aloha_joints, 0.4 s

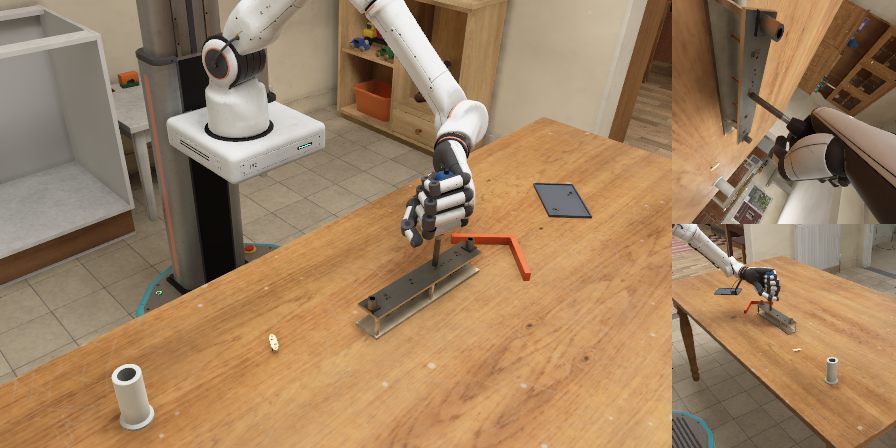R joints -15 40 96 116 -85 -113, 691 -120 162, -19 -97 -17, 97 -16 -17, 0, tips 49 92 145, 29 59 90, 8 56 92, -14 51 85, -31 49 80. Torso joints 448. Base. Camera 1228 -779 717, -60 58 -55, 69 73 1
[-0.257, 0.697, 1.682, 2.020, -1.491, -1.965, 0.00, 0.049, 0.092, 0.145, 0.029, 0.059, 0.090, 0.008, 0.056, 0.092, -0.014, 0.051, 0.085, -0.031, 0.049, 0.080, 0.448, 0.000, 0.000, 0.000]

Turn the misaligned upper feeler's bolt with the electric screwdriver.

[-0.206, 0.580, 1.893, 1.597, -1.220, -1.917, 0.00, 0.049, 0.093, 0.145, 0.029, 0.060, 0.087, 0.007, 0.066, 0.086, -0.015, 0.062, 0.081, -0.032, 0.056, 0.072, 0.448, 0.000, 0.000, 0.000]
